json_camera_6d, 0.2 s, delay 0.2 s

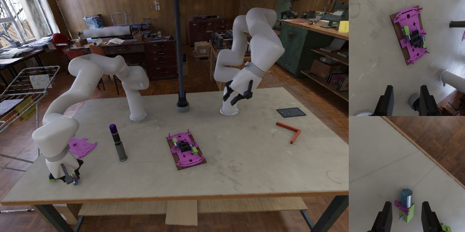R -472 274 827, 1 78 62, -79 39 -48, 40. L 265 -83 850, -48 69 55, -87 -44 -22, 36. Camera 724, -8 -83 -55
{"right": {"position": [-0.472, 0.274, 0.827], "rotation": [0.615, 0.484, -0.623, -0.788, 0.391, -0.475], "gripper": 0.040}, "left": {"position": [0.265, -0.083, 0.850], "rotation": [-0.088, 0.581, -0.809, -0.873, -0.437, -0.219], "gripper": 0.036}}

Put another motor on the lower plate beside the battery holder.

{"right": {"position": [-0.472, 0.305, 0.850], "rotation": [0.590, 0.488, -0.644, -0.808, 0.372, -0.458], "gripper": 0.040}, "left": {"position": [0.266, -0.083, 0.850], "rotation": [-0.088, 0.581, -0.809, -0.872, -0.437, -0.219], "gripper": 0.036}}
